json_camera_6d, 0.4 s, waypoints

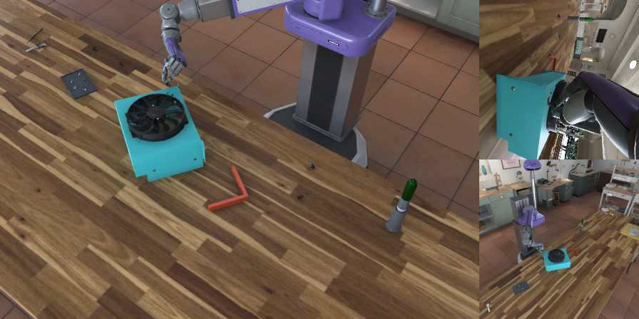R -251 -276 1747, -51 86 6, 77 48 -42, 0, tips 15 40 122, 17 54 121, 7 33 75, -8 29 67, -17 31 60. Base. Camera 1344, 0 -63 -77
{"arm": {"position": [-0.251, -0.276, 1.747], "rotation": [0.395, 0.166, 0.904, 0.766, 0.484, -0.424], "gripper": 0.000, "thumb": [0.015, 0.040, 0.122], "index": [0.017, 0.054, 0.121], "middle": [0.007, 0.033, 0.075], "ring": [-0.008, 0.029, 0.067], "little": [-0.017, 0.031, 0.060]}, "base": [0.000, 0.000, 0.000]}

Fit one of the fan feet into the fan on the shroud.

{"arm": {"position": [-0.193, -0.235, 1.684], "rotation": [0.373, 0.165, 0.913, 0.803, 0.436, -0.407], "gripper": 0.000, "thumb": [0.016, 0.048, 0.119], "index": [0.018, 0.048, 0.119], "middle": [0.007, 0.033, 0.074], "ring": [-0.008, 0.029, 0.065], "little": [-0.017, 0.031, 0.060]}, "base": [0.000, 0.000, 0.000]}
